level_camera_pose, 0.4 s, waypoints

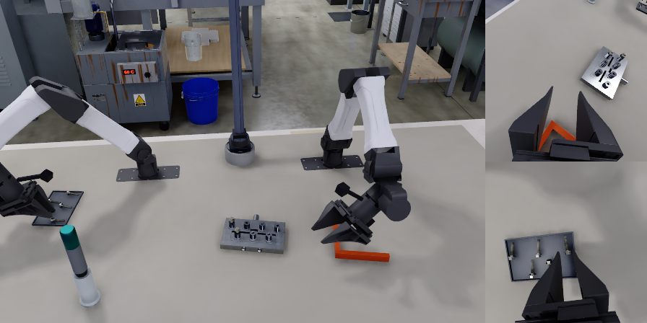R -542 806 905, 38 92 2, 3 1 -100, 23. L 178 757 762, -71 65 -27, -34 1 94, 45. Camera 847, -1 58 81, 100 1 0
R364702476538592502503501400023 L544689441429565473466501594045

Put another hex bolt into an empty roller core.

R364707476538592502503501400023 L545689441
